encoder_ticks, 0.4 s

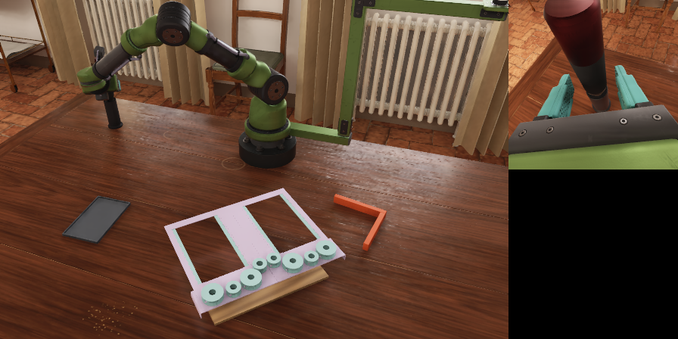R joints 39 46 -40 93 -59 55 -82, 25 -525 902, -73 -45 -51, -53 85 1, 62. Camera 1028 359 1478, -76 -30 -58, -35 93 -1
2487,2570,1591,3110,1376,2679,1115,62

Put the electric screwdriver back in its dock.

2418,2545,1592,3120,1373,2755,1100,62
